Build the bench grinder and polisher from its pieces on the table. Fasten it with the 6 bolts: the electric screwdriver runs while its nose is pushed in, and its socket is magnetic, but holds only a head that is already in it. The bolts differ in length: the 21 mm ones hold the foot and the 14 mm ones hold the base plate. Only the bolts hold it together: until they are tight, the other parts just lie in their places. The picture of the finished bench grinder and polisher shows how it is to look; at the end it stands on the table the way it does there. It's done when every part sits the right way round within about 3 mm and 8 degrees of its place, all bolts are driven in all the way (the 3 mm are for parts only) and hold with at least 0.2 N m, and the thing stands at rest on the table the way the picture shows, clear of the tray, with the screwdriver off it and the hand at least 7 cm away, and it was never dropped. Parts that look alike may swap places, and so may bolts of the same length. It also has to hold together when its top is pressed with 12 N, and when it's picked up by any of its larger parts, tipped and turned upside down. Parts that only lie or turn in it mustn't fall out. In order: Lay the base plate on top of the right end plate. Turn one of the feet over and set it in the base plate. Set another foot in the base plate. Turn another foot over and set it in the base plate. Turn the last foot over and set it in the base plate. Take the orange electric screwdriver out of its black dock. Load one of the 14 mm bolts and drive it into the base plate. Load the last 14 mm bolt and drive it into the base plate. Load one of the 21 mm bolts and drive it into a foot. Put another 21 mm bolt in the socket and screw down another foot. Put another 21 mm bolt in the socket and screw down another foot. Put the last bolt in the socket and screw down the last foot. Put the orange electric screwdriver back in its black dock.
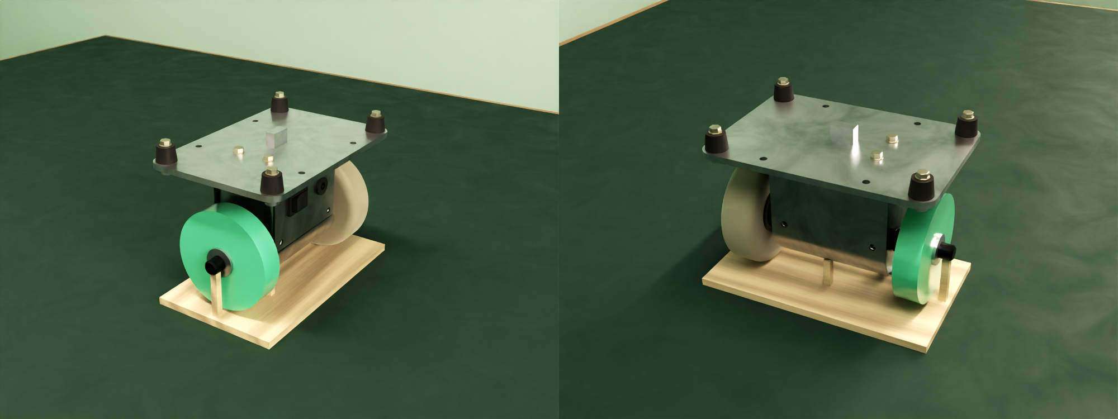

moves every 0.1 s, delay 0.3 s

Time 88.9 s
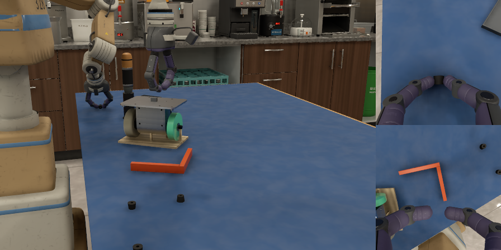C516 R484545481500600499460499408015t500484630i500516631e469449437 L412588643494579561600500510011t500515647i500487647e421495631

Lt500494498
L499499500
hold
hold
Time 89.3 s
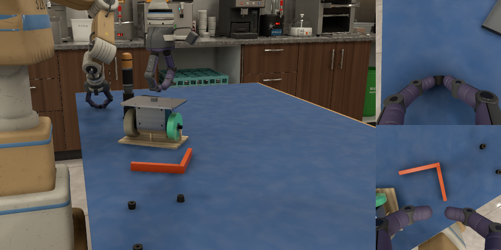C516 R484545481500600499460499408015t500484630i500516631e469449437 L412588644494579561600500510010t500514646i500488646e421495631

L499496500
L499493500499500499500
L499492501495500499500
L498493502489500499500
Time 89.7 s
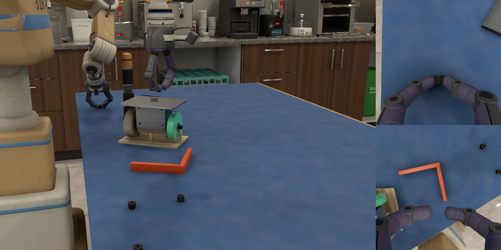C516 R484545481500600499460499408015t500484630i500516631e469449437 L412588643494579561600500510009t500514646i500488647e421494631

L498493503482500498500
L498494503475500498500e438471559
L499496503468500497500
L500498504462500496500e398489546
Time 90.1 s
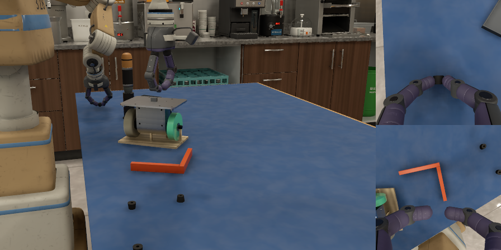C516 R484545481500600499460499408015t500484630i500516631e469449437 L412586644495585552600500510009t500514646i500488647e417490638

L501498506457500494500
L500499509455499493500
L501500506455500493500
L500501505459500494500
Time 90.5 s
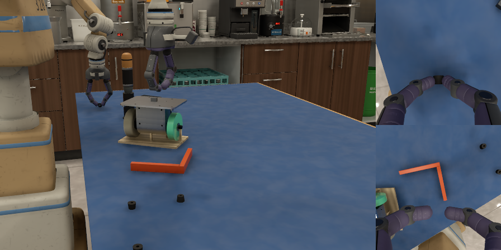C516 R484545482500600499460499408015t500484630i500516631e469450436 L412586645498600507599501511009t500513646i500488647e385481660

L499503504466499495500
L499505503472499496500
L499505502478500497500
L499505500484500497500
